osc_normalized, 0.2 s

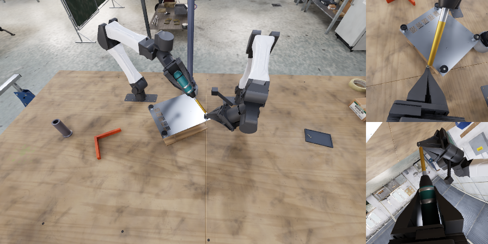R 278 12 265, 80 56 -20, -43 78 45, 33. L 325 97 163, -15 -67 -73, -93 34 -11, 0. Camera 806 51 719, -62 -8 -78, -8 100 -4

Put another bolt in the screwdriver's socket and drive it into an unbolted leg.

[0.000, 0.000, 0.000, 0.000, 0.000, 0.000, 0.39, 0.000, 0.000, 0.000, 0.000, 0.000, 0.000, 1.00]
